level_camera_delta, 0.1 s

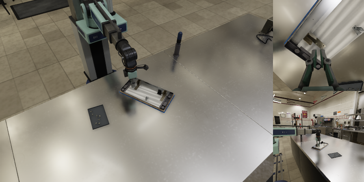R -29 837 807, 6 100 -1, 27 -3 -96, 11. Base. Camera 1647, -1 74 67, 100 1 0

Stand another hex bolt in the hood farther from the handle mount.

R463498472494502521500
